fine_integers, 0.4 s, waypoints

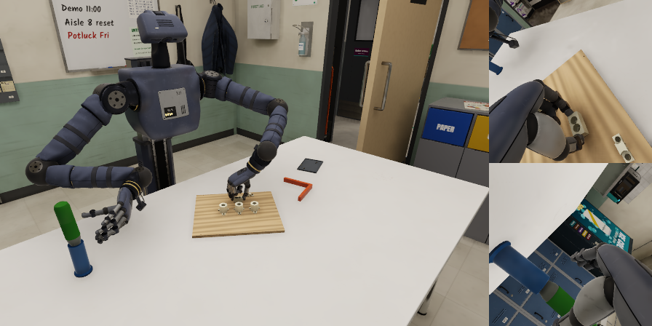R 399 -453 129, -3 -99 -10, 99 -1 -15, 96, tips 15 -12 123, 21 105 124, 4 106 126, -12 107 122, -29 104 102. L 442 52 33, 0 -1 -100, 61 79 -1, 15, tips 15 -26 124, 15 -69 125, 7 -44 68, -10 -41 61, -21 -40 55. Camera 1186 -616 624, -66 63 -41, 69 73 0
39939,-45274,12876,12232,13899,-12878,9600,1474,-1233,12288,2082,10547,12429,383,10588,12576,-1213,10702,12200,-2852,10422,10229,44152,5211,3323,10156,29695,-122,1494,1507,-2620,12437,1488,-6854,12492,660,-4375,6836,-953,-4056,6079,-2131,-3972,5540

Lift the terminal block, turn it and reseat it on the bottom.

39942,-45286,12869,12249,13863,-12875,9600,1477,-1243,12284,2087,10567,12431,388,10607,12573,-1204,10644,12184,-2843,10462,10254,44119,5103,2708,10366,29932,13,27,1506,-3229,12336,1559,-6327,12414,662,-4374,6455,-953,-4108,5790,-2093,-4062,5275
